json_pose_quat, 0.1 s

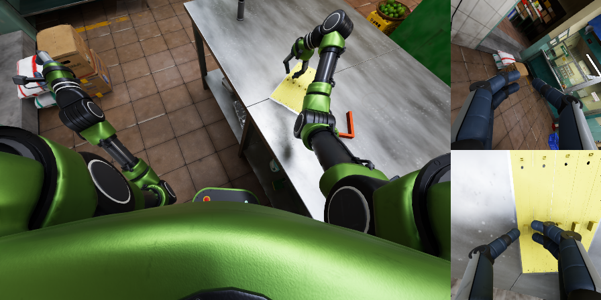R 727 -280 806, 0 0 -100, -53 -85 0, 18, tips 0 -18 145, 12 17 147, -12 17 146. L 467 597 1011, 48 86 -17, 63 -20 75, 19, tips 0 19 145, 12 -18 147, -12 -18 147. Base. Camera 89 4 1378, 36 2 -93, 6 -100 0
{"right": {"position": [0.727, -0.280, 0.806], "rotation": [0.001, 0.961, -0.276, 0.000], "gripper": 0.018, "thumb": [0.000, -0.018, 0.145], "index": [0.012, 0.017, 0.147], "middle": [-0.012, 0.017, 0.146]}, "left": {"position": [0.467, 0.597, 1.011], "rotation": [0.066, -0.437, -0.630, -0.639], "gripper": 0.019, "thumb": [0.000, 0.019, 0.145], "index": [0.012, -0.018, 0.147], "middle": [-0.012, -0.018, 0.147]}, "base": [0.000, 0.000, 0.000]}

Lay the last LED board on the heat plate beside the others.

{"right": {"position": [0.752, -0.297, 0.815], "rotation": [0.001, 0.959, -0.285, 0.000], "thumb": [0.000, -0.018, 0.146], "middle": [-0.012, 0.017, 0.147]}, "left": {"rotation": [0.066, -0.437, -0.629, -0.639], "thumb": [0.000, 0.018, 0.145], "index": [0.012, -0.017, 0.147]}}
